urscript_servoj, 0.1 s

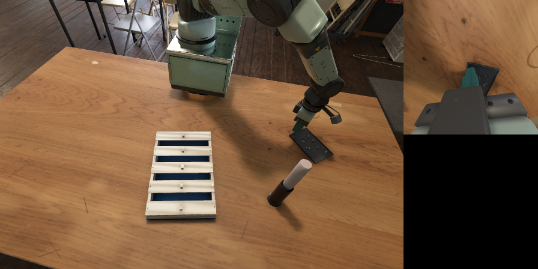R joints -39 66 40 98 -63 41 -130, 193 429 49, 0 1 -100, -89 45 1, 0. Camera 777 154 651, -61 -11 -79, -22 97 4
servoj([-0.6758, 1.1504, 0.7045, 1.7173, -1.0991, 0.7228, -2.2609])
rq_move(255)

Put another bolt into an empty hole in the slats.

servoj([-0.6891, 1.1971, 0.6956, 1.6562, -1.1018, 0.7291, -2.2852])
